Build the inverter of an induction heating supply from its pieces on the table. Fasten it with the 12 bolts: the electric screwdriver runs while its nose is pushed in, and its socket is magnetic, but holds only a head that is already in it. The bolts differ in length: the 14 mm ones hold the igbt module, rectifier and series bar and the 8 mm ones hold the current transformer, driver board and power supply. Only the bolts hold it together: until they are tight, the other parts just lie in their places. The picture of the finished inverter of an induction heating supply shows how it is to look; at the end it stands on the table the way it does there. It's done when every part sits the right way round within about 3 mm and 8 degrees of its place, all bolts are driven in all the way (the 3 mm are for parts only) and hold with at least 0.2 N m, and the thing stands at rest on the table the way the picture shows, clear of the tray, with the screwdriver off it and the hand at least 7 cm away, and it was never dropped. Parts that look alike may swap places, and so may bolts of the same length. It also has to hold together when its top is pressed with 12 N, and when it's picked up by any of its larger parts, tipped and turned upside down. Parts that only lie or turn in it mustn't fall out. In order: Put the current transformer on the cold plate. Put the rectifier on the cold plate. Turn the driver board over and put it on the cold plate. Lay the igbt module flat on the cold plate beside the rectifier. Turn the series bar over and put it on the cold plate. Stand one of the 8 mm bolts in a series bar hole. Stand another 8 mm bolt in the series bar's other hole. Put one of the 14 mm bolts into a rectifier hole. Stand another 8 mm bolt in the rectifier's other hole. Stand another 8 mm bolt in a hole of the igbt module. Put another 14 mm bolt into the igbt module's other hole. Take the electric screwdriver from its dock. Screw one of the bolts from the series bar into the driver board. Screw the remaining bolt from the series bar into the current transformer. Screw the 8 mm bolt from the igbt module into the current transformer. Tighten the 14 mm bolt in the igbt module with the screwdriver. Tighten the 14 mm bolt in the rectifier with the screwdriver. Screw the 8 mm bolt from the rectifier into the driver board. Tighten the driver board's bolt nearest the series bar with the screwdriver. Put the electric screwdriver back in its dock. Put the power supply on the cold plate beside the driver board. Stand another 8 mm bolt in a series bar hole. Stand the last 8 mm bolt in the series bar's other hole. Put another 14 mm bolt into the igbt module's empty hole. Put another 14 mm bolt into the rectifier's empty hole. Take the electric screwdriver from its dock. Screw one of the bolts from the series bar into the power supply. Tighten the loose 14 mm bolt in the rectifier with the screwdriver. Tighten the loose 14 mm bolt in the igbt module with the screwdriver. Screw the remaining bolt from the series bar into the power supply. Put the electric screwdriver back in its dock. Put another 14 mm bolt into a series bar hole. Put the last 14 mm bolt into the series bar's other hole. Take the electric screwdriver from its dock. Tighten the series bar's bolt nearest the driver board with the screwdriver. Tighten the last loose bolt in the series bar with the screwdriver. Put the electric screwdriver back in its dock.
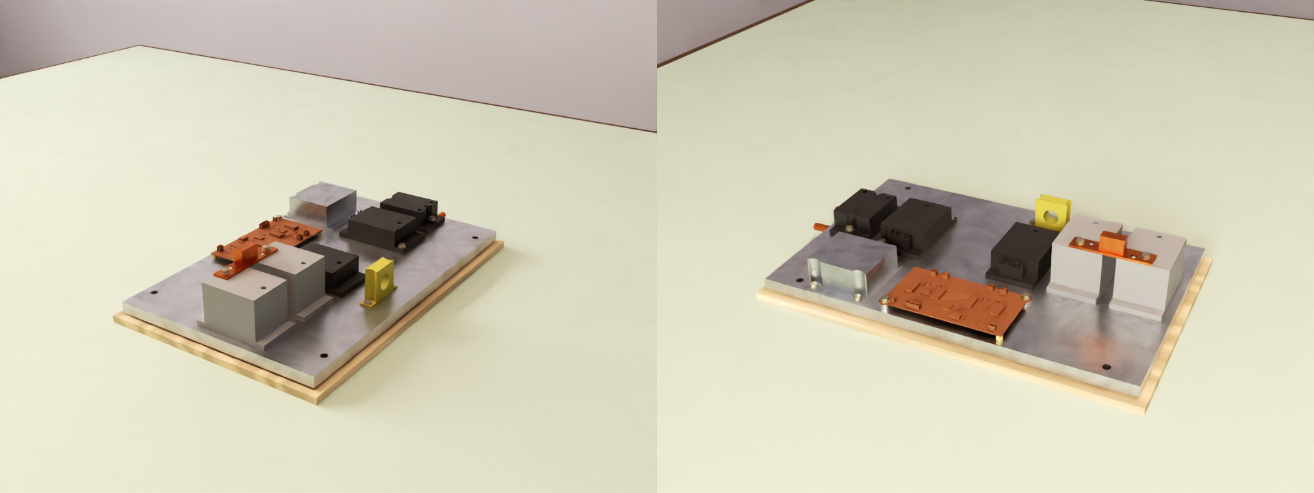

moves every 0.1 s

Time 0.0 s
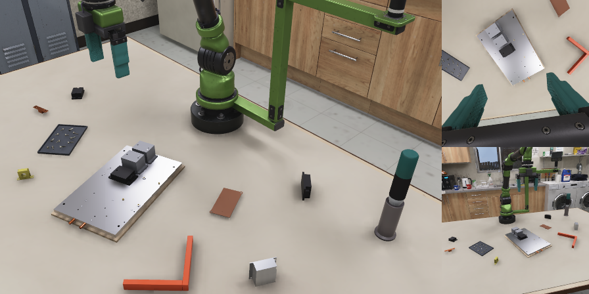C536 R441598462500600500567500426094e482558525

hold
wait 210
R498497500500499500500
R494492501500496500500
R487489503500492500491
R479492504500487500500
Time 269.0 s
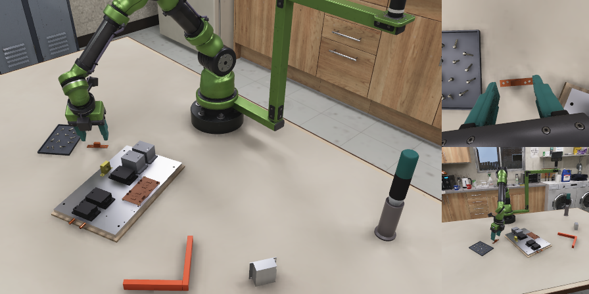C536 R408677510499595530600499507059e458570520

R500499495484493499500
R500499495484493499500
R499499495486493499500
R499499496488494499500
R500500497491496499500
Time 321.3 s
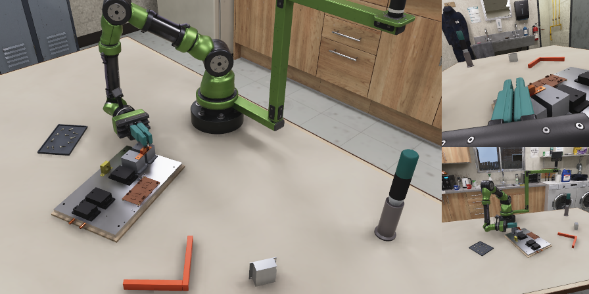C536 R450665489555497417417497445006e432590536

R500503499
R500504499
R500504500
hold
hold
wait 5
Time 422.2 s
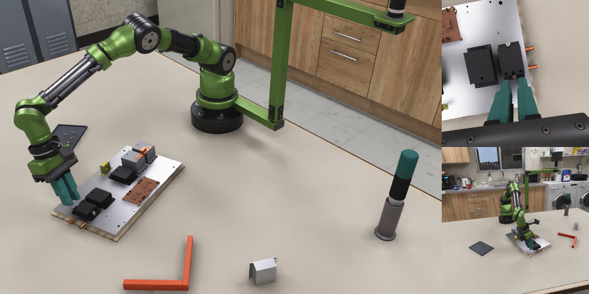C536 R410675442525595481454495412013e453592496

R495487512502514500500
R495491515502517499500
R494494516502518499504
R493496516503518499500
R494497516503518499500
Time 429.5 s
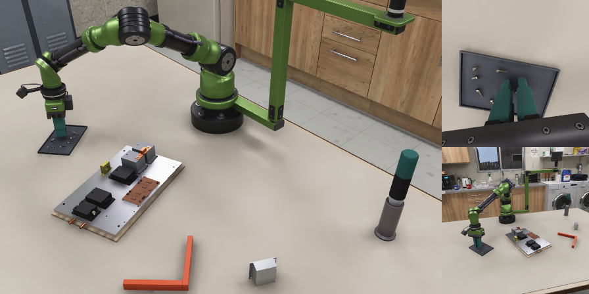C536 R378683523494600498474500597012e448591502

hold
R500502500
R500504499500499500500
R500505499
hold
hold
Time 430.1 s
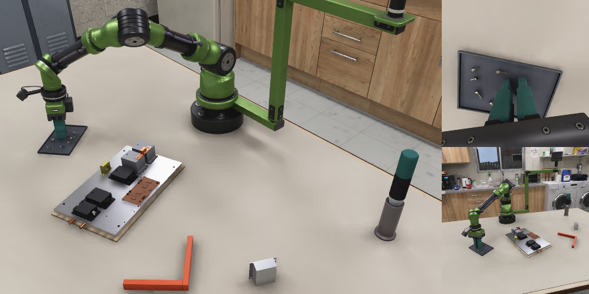C536 R378684522494600498473500596012e448591502

hold
hold
hold
hold
R500500500500500500488
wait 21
R500499500
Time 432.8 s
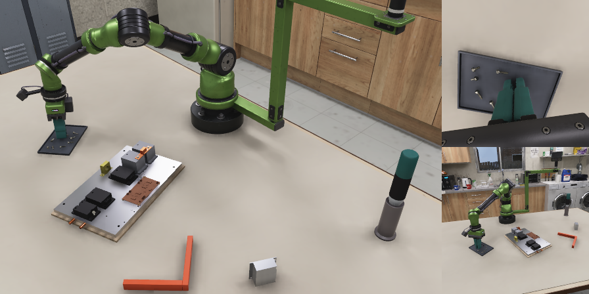C536 R378684522494600498473500596006e448591502

R501492499499498500500
R502484498497497500500
R503481495494493500500
R505482491491490501500
R507485488489488501500
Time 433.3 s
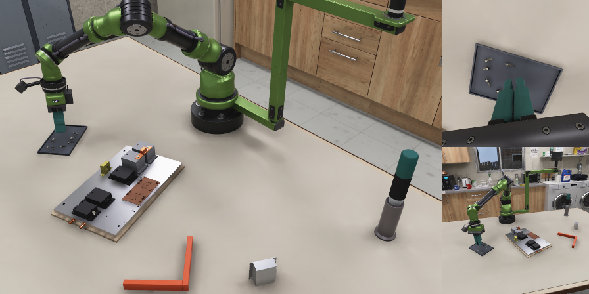C536 R380677520494599489464508593006e450585506

R508488488489486501500
R508490487488486501500
R508492487488486501500
R508493486488486501500
R509494485488486500500
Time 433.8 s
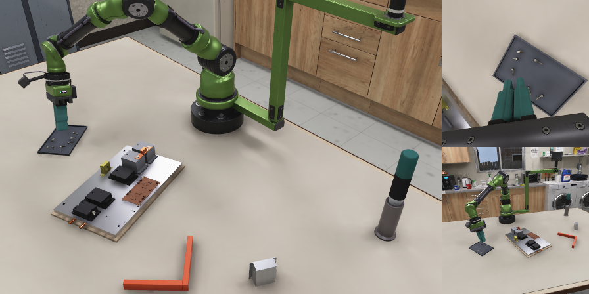C536 R384672514497595469444524579006e450578515

R510494483488486500500
R510495483488486501500
R511495482488487501500
R511495482488487501500
R511496481488486501500
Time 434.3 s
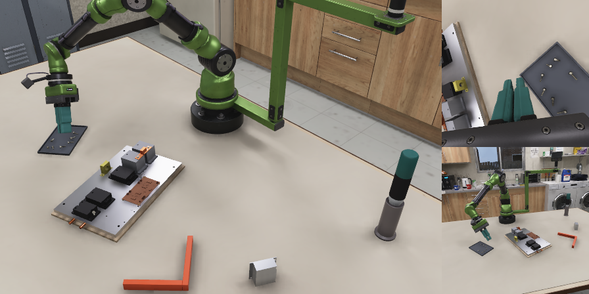C536 R390669504507585447424539553006e448576522

R512496481488486501500
R512497480488486500500
R512497480488486500500
R512498480488486501500
R512497479488487501500
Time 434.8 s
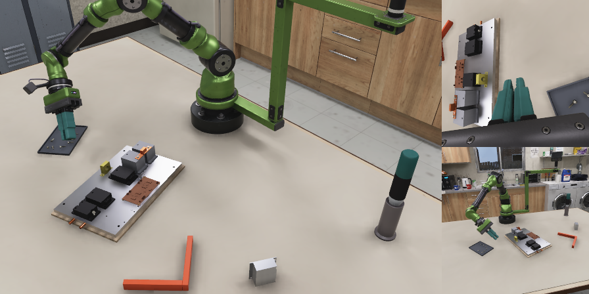C536 R396667493522572434414546521006e444578525

R512498479488487501500
R512498479488486501500
R512498479488486501500
R512499479488487501500
R512500479488487501500
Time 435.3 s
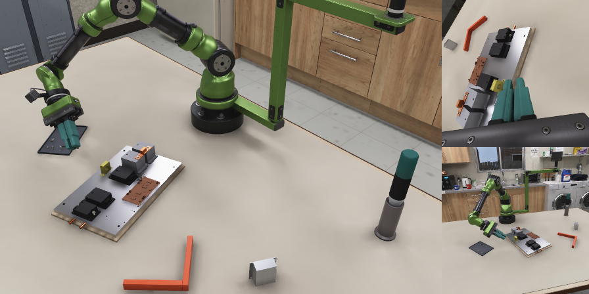C536 R403666481539556427412546489006e439583527

R512500480488486501500
R511500481488486501500
R511500481488486501500
R511500482488487501500
R511501482488487501500
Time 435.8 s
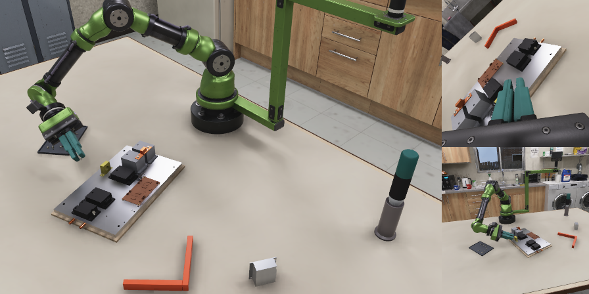C536 R409666471557541428418538457006e433592526

R510501483488486501500
R509501484489486501500
R509502485489487501500
R509502485488487501500
R508503487488487501500
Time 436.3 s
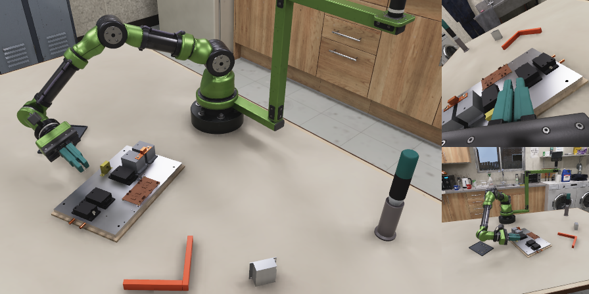C536 R414667462573527438432524430006e428604524

R507504488488486501500
R508505487488486501500
R508507487489487501500
R508509489490489501500
R507511492492492500500
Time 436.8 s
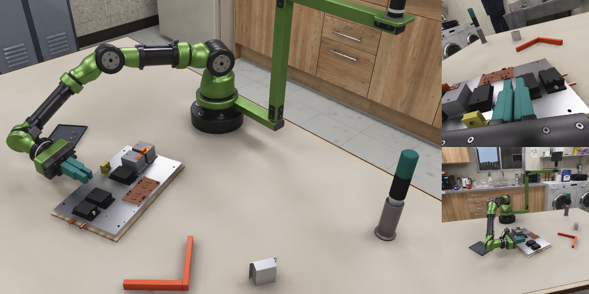C536 R418670456587517453451506413006e425621519

R505511495496495500500
R504510497
hold
R501502500
hold
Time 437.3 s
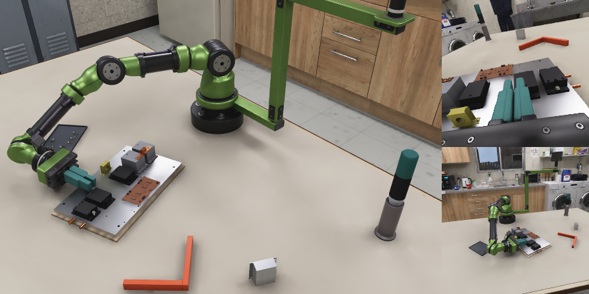C536 R420674454589516456455503411006e425627518

hold
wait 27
R500500499
R501501499
R502502499
hold
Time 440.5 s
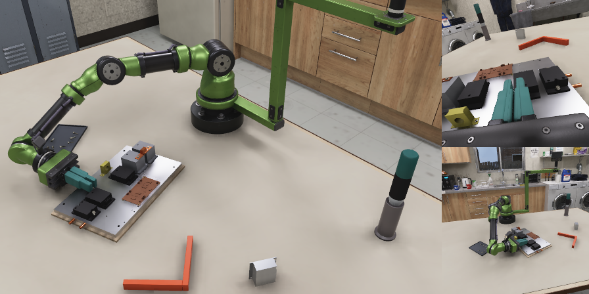C536 R420675454589516456455503411006e425627517

R500501500
R499503500
R499504500
R500502500
hold
hold
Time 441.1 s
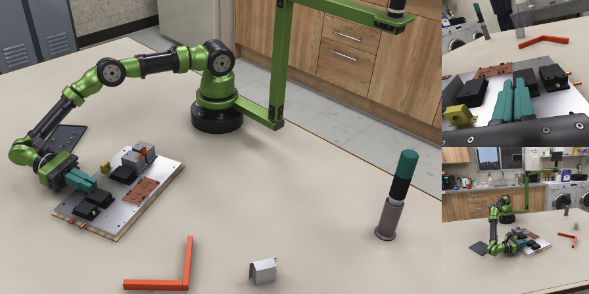C536 R420676454589516456455503411006e425628517

hold
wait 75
R500500500499500500515
R500500500499500500507
R500500500500500500500
hold
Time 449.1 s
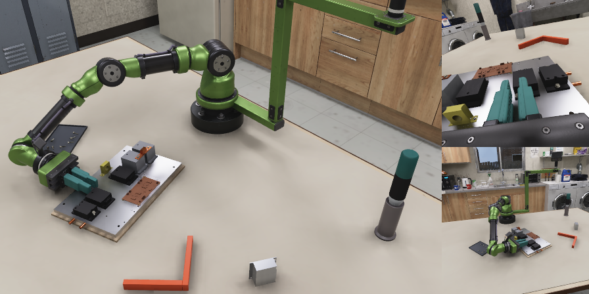C536 R420676454589515456455503411017e425628517

hold
R499493502500499501500
R498484504500498502500
R496480511500495505500
R495483519500491509500
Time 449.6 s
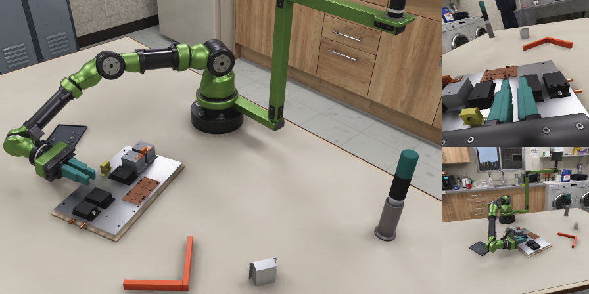C536 R419670458590520461460500408013e425623518

R493488526500489512505
R492492529500488512503
R490495531500487512500
R489497533500486513504
R486499536500486513500
